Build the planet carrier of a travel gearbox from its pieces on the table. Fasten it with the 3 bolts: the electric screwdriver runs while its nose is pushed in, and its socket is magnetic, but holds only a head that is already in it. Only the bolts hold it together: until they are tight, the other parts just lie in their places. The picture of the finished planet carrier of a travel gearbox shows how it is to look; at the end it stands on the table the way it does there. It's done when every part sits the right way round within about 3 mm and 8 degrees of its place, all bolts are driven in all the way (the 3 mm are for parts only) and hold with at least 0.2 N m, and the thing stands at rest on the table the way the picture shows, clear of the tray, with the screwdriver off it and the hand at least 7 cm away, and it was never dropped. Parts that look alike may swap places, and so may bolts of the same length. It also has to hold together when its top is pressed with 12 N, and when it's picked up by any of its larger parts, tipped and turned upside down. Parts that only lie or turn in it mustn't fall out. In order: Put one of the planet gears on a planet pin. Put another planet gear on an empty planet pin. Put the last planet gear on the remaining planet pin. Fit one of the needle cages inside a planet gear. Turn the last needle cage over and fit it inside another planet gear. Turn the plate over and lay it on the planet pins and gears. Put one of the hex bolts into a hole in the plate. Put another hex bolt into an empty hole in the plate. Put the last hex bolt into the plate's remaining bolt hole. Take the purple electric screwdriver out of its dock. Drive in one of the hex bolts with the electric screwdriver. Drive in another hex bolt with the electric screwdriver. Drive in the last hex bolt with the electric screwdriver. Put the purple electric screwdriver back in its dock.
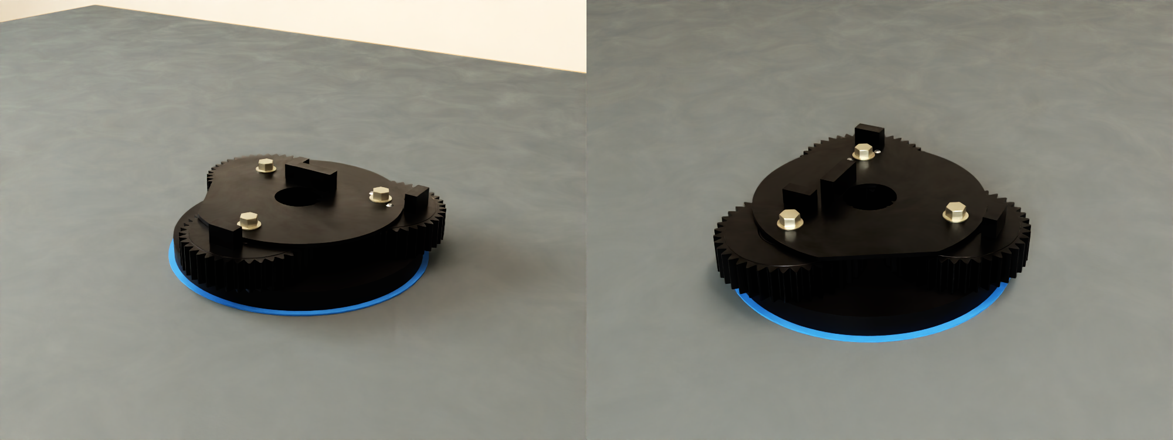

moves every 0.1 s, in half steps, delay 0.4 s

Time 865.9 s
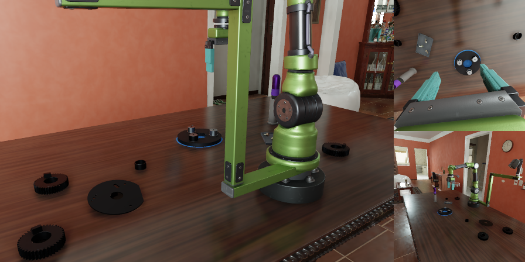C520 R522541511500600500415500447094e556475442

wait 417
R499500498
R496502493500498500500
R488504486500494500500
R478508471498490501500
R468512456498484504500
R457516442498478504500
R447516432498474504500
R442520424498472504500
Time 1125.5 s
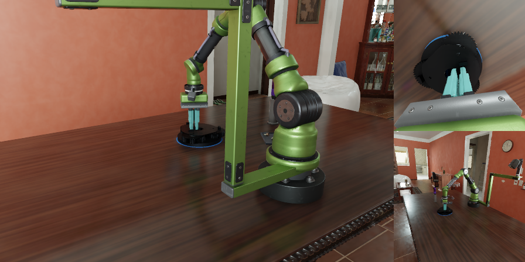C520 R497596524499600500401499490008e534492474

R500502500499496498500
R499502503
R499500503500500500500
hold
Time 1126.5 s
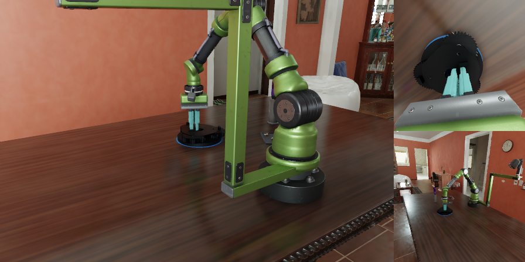C520 R498597524500600500400500490008e534492474

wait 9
R500504500500500500516
hold
hold
hold
hold
hold
hold
hold
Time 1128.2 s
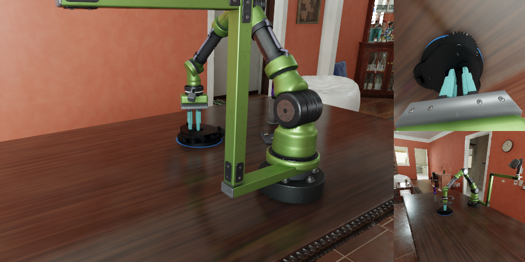C520 R498597524500600500400500490024e534492475

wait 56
R500498500
R500490500
R501478502500502500500
R507460500500508500500
R514452500500518500504
R529462497498534501500
R543480495498546501500
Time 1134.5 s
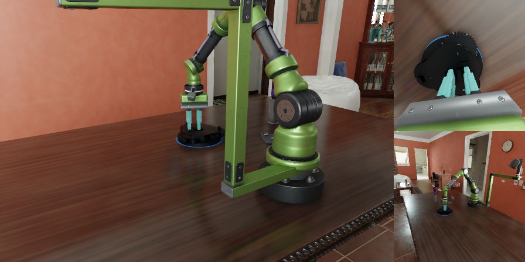C520 R498596524500600500400500490024e534492474

R550492495498554501500
R554496495498560501500
R557498495498562501500
R556498494498560501500
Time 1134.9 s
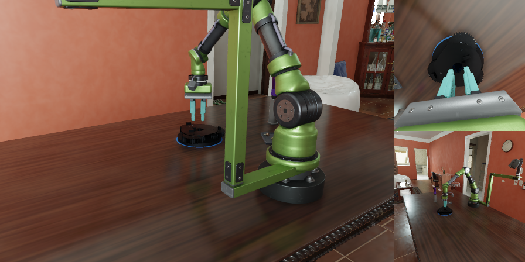C520 R504587524499600500401499514028e538487469

R556500494498560501500
R556500494497560499504
R554502495497560499500
R554502495498560501500
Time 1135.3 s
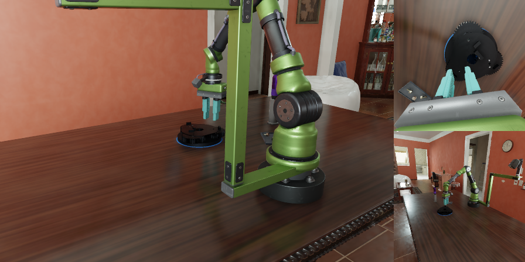C520 R515587523498600499415498552028e541484466

R554502495497560499500
R554502495496560501503
R556502494496560501500
R556502494497562499500
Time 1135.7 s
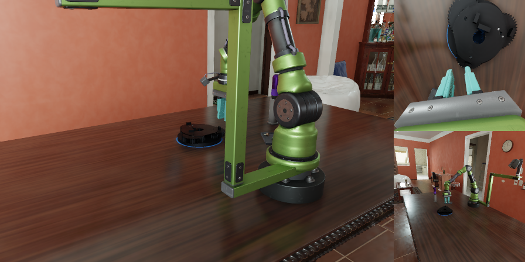C520 R528587522496600499452499588028e545482462

R556504494497560499500
R555504497496560501500
R555504497496560501500
R556506494496560501500
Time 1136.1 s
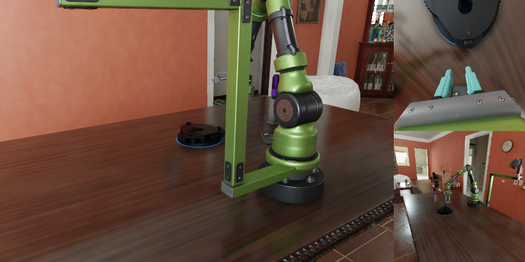C520 R539587521495600498492502600031e547481461

R556506494494560499500
R554506495494560499500
R550508495496556498500
R545510496496550498500
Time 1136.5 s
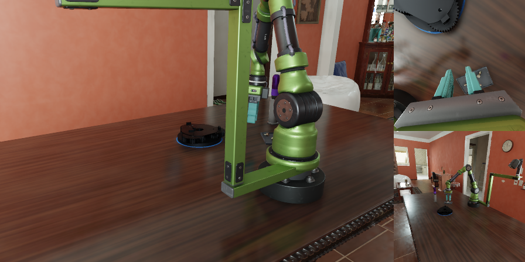C520 R552588520494600498537505593031e549481461

R537516497497540499500
R528522498498528501500
R515526497498516501500
R506522498499506498500
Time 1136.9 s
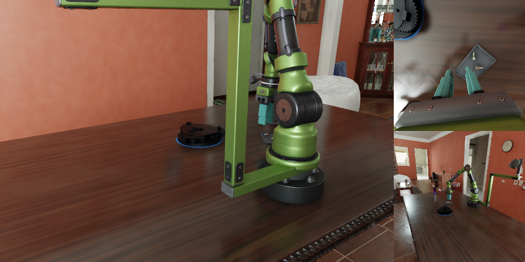C520 R563590518493600497574507567031e550481463

hold
R498502501
hold
hold
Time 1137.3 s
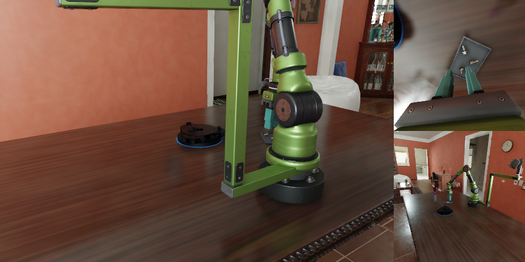C520 R568595518492600496585508552031e550484469

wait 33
R500502500500500500503
R500506500499500498500
R500512500498500494491
R500520500498498489500
R502526499498498487486
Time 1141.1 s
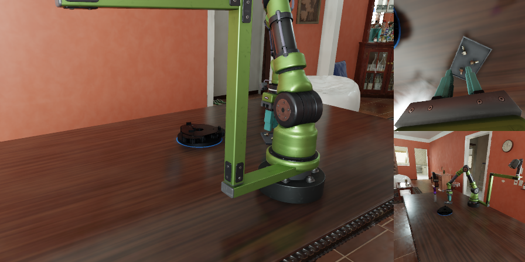C520 R568595518493600497585508552031e550484469

R501526502498498487500
R501520502499498491500
R500516500
R500512500
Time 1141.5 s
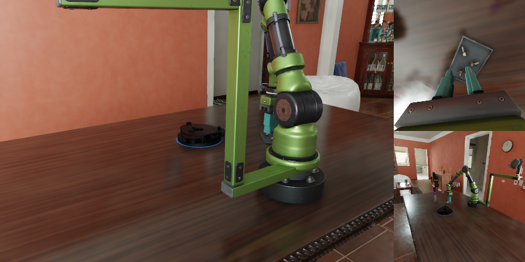C520 R568599518498600495585504553023e548485471

R500510500
R500506500
R500506500
hold
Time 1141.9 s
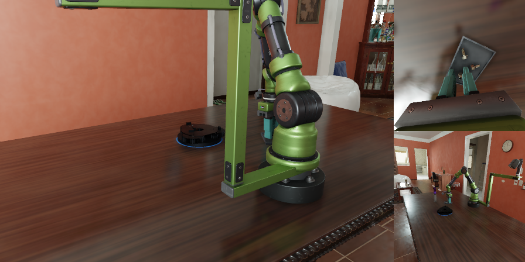C520 R568604518504600494584500554020e544488474

R500504500
R500504500500500500480
hold
hold
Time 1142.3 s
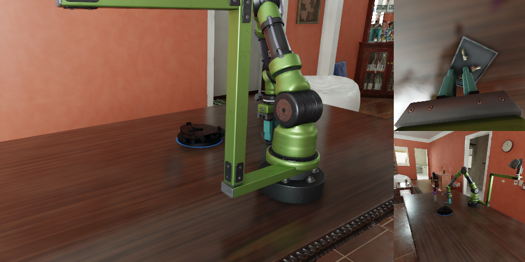C520 R568605518504600495584500554020e544489475

hold
hold
hold
hold
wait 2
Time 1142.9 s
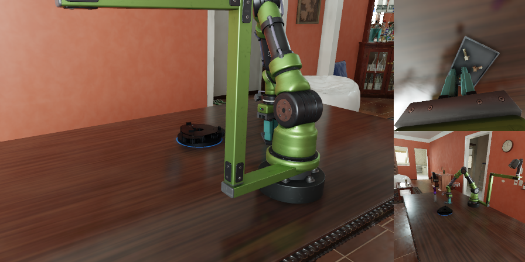C520 R568605518503600494584501554013e545489475

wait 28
R505500504
R505492504
R502478503
R494458502499496503500
R484448501498488511500
R466456503498476523500
R451470506501468531500
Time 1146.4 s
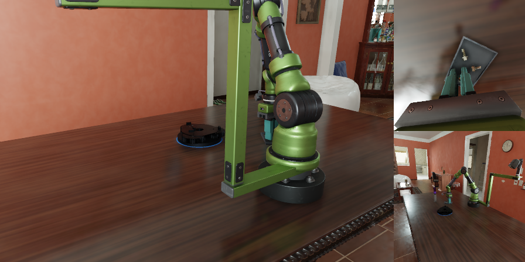C520 R568604518503600494584500554013e545488475

R442478507503462537500
R438482508506458542500
R439482510507458543500
R439482510512458543500
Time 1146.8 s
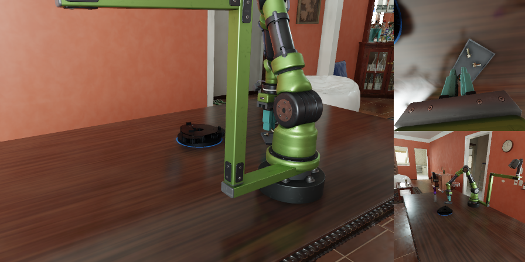C520 R563594519493600494576510564013e549484468

R438482508515460543500
R438484508517462544500
R439484510522464543500
R441484508523466542500
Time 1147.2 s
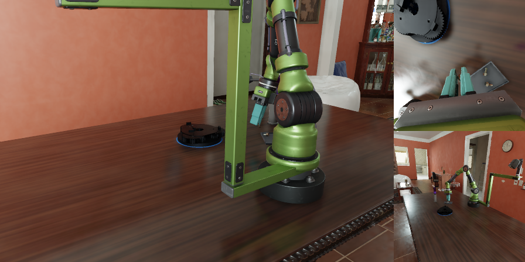C520 R551590520469595492551524582013e554484469

R441482508526466543500
R441482508529468543500
R441484508531472542500
R443486509531476542500
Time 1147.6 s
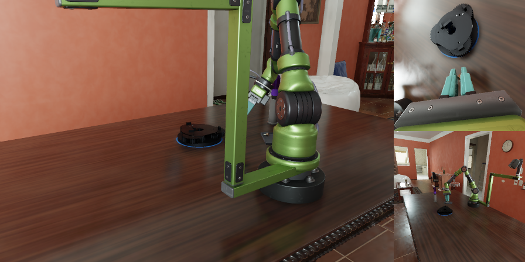C520 R537586522442581490516523596013e559486473

R450490507530480538500
R460502505526484531500
R473524503517490522500
R485536503509496513500
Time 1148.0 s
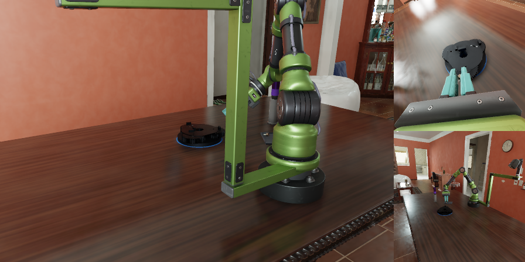C520 R524583524422561488488503599013e563489479

R494532502505498504500
R498522501
R499512498
hold
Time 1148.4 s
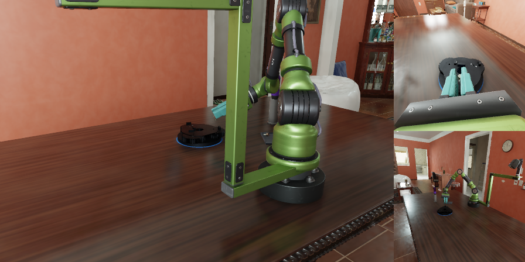C520 R515584525410543487478481596013e567496487

R502500499
hold
hold
hold
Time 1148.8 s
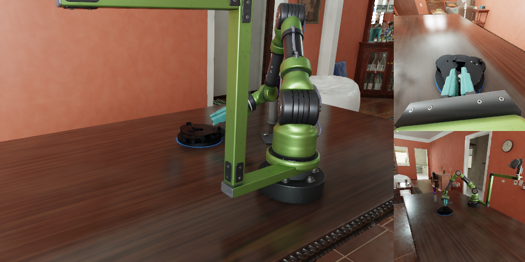C520 R514589525410541488477479595013e567500490

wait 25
R498502501498500501500
R498506501497502499500
R498508501
R498508501
R498508501
R500506500
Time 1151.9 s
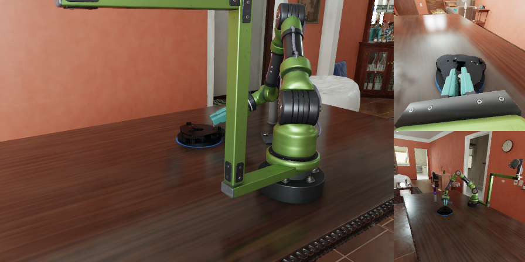C520 R514589525410541487477479595013e567500490

R500504500
hold
R499500498
hold
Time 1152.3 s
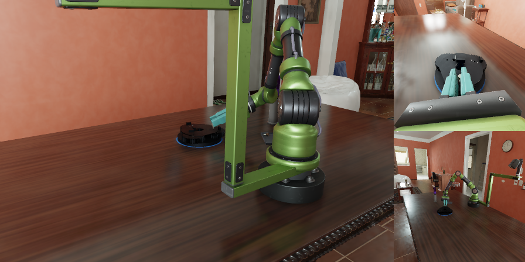C520 R514591525410541488478480595013e567501491

R502500499
R503502501
hold
R499500503
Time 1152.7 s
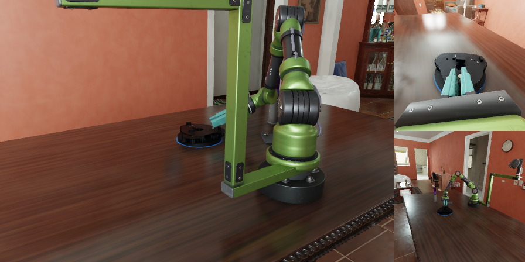C520 R514591525410541488478480595013e567501491

hold
R498500501
R497502499
hold
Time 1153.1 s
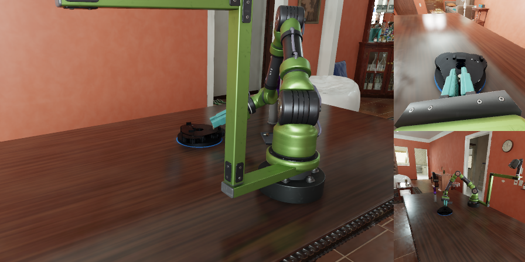C520 R514591525410541488478480595013e567501492

R498502497
R501502497
R502502499499500503500
R501502502497500507500
R501502502498500511500
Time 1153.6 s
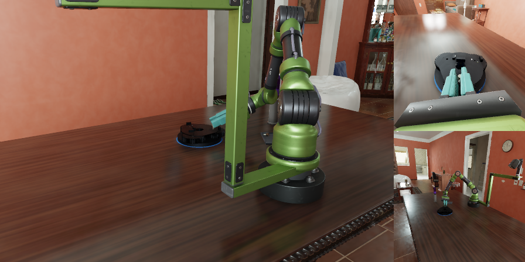C520 R514591526410541488478480596013e567501492

R501502502499500513500
R501502502
R500504500499500503500
hold
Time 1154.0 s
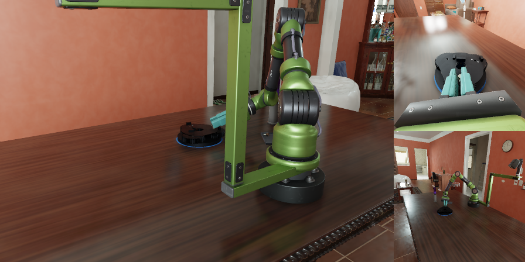C520 R514592525408538487479480596013e568502492

hold
hold
hold
hold
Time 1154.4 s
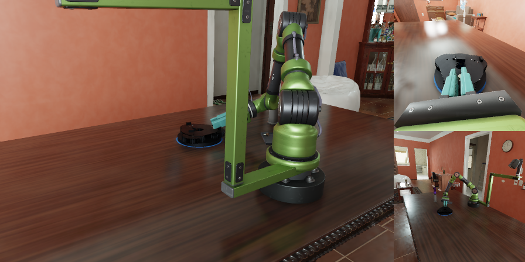C520 R514592525407534487480480596013e570505494

R500500500500500500515
R500500500500500500505
hold
hold
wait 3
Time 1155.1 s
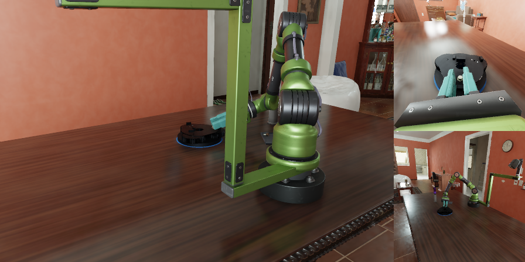C520 R514592525407534487480480596028e570505495

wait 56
R500498500
R500490500
R502480499
R509466499502500496500
R519458499505500489504
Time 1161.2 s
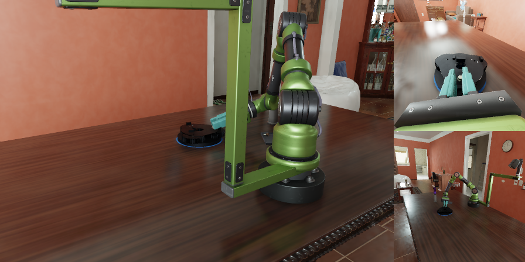C520 R514592525407534487480480596018e570505495

R539472498507500478500
R563492497510500464508
R583504498515500454500
R594510497516498448509
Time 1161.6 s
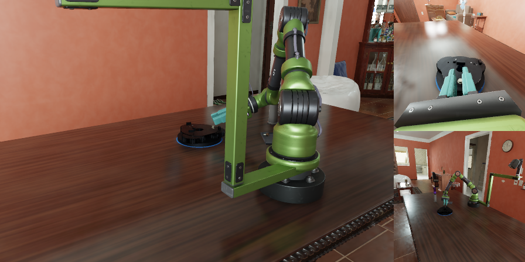C520 R516587525407536488479479596018e570502492

R603512496517498446500
R606512494518498444503
R605512495517498443500
R600512495515498444500
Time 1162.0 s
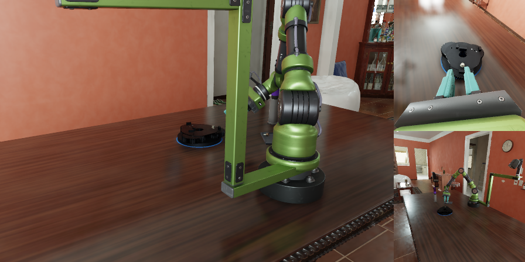C520 R531585525422562493473477594029e568491481

R592512496514498449500
R580512497513498458500
R563518497509498467500
R544526497506500477500
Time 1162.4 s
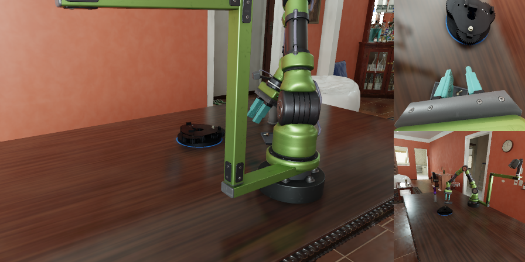C520 R554588524454589502462478590032e564484470

R523528499503500486500
R509522499
R502512499
R500504500
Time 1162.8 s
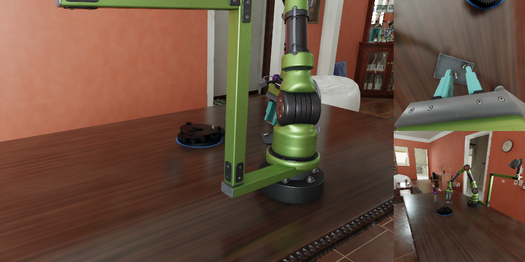C520 R570591523481598510456482588032e562481464

hold
hold
hold
hold
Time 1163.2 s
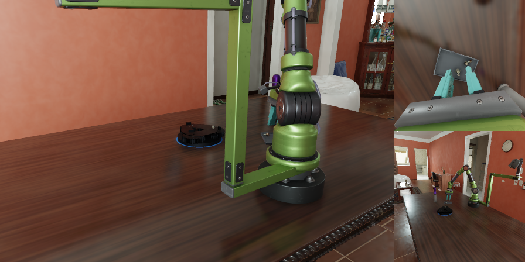C520 R572595523485598511455483588032e562482467

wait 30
R500504500500500500495
R500514500
R500524500500500500488
R500530500
R499528498
R499522498
R500514500500502500500
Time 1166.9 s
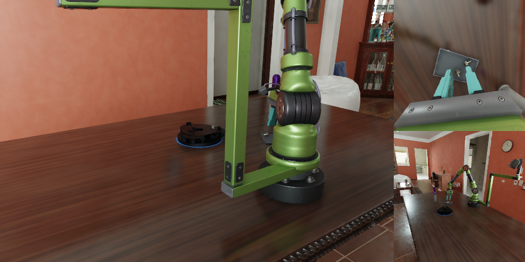C520 R572597523485598511455483588027e562483469

R500510500
R500508500
R500506500
R500506500
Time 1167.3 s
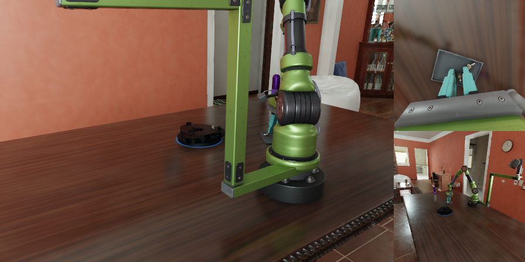C520 R572603523485598511455483588020e563485472

hold
R500502500
R500502500500500500480
hold
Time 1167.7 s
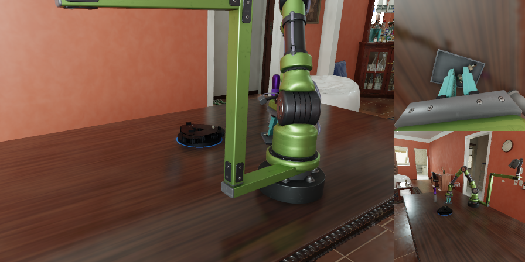C520 R572604523485598511456483588020e563486473

hold
hold
hold
hold
hold
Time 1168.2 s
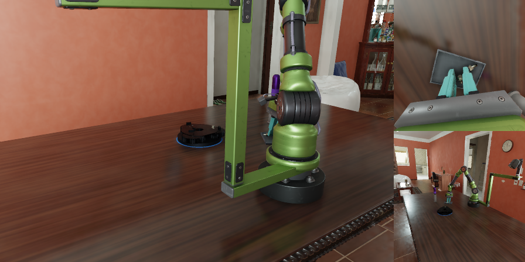C520 R572605523485598511456484588015e563486474

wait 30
R500498500
R500490500
R498480501
R493460500499500503500
R482448498501504509500
R459452496501510519500
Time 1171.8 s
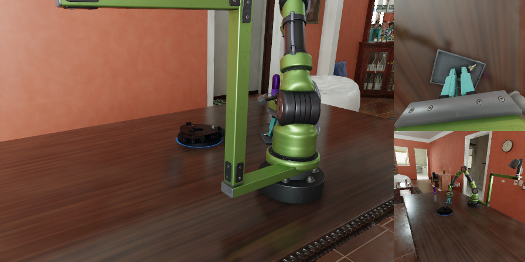C520 R572604523485598511456483588013e563486473

R433464494498512530500
R410470491497516538500
R396474488495518547500
R393476488495518549500
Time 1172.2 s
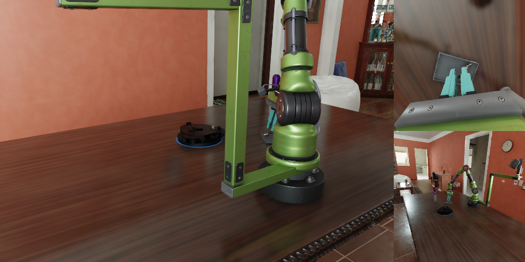C520 R569596523480597512458481589013e562482467

R393476488493518550500
R393478488490518550500
R393480488487516549500
R393480488487514549500
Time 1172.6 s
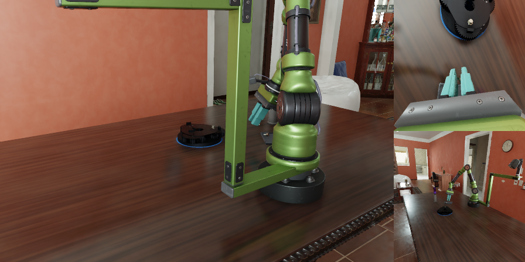C520 R548589520454588513477474594013e563480463

R395482486487514549500e506518537
R401484485486512548500
R409484486487508545500
R421490490488506539500
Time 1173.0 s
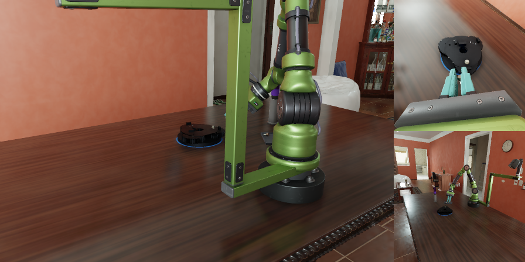C520 R525584517426566514499477597013e563481465

R437502492490506531500
R458522495493504522500
R478538496496500512500
R491534497
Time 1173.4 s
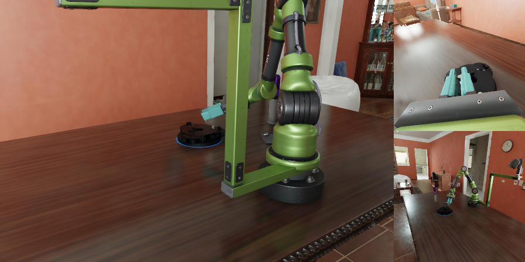C520 R502580514408536515513491599013e562488477

R497524499
R500512500
hold
hold
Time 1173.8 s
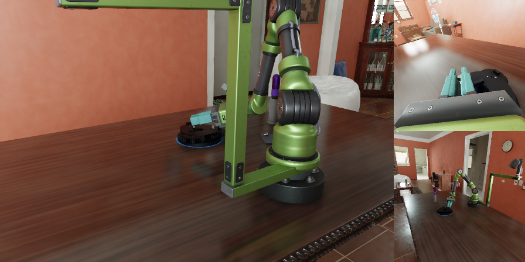C520 R495586513405526515515496599013e562496487

hold
hold
hold
hold
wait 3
